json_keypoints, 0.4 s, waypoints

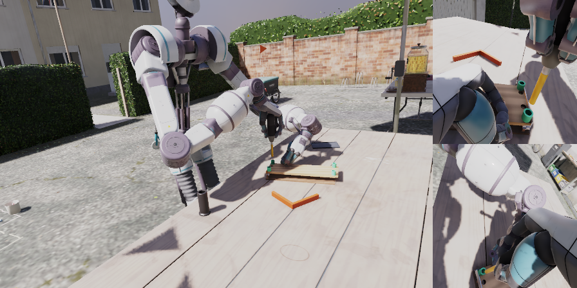R 416 100 953, -3 -11 -99, 50 86 -11, 17, tips 25 40 152, 34 74 153, 9 81 155. L 462 117 799, -56 -32 -77, -50 87 0, 0, tips 25 -50 132, 28 -64 135, 9 -55 81. Base. Camera 1056 -1065 1352, -61 73 -31, 78 61 -11
{"right": {"points": [419.2, 113.0, 1072.5, 406.2, 84.3, 955.2, 424.8, 116.5, 951.2], "thumb": [24.9, 40.0, 152.5], "index": [33.5, 74.4, 153.4], "middle": [9.1, 81.1, 154.5]}, "left": {"points": [528.4, 155.0, 890.7, 456.7, 125.5, 798.6, 466.7, 108.1, 798.5], "thumb": [24.8, -50.1, 132.3], "index": [28.0, -63.6, 135.0], "middle": [9.1, -55.3, 80.9]}, "base": [0.0, 0.0, 0.000]}

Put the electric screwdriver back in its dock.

{"right": {"points": [411.2, 51.1, 1124.5, 403.3, 27.2, 1006.6, 413.1, 47.4, 1004.0], "thumb": [23.8, 63.2, 144.8], "index": [31.5, 65.4, 150.4], "middle": [7.7, 66.3, 149.7]}, "left": {"points": [524.9, 160.2, 912.8, 453.0, 130.7, 820.8, 463.2, 113.0, 820.8], "thumb": [24.5, -51.9, 131.7], "index": [28.7, -61.7, 133.4], "middle": [9.0, -55.3, 80.8]}, "base": [0.1, -0.2, 0.000]}
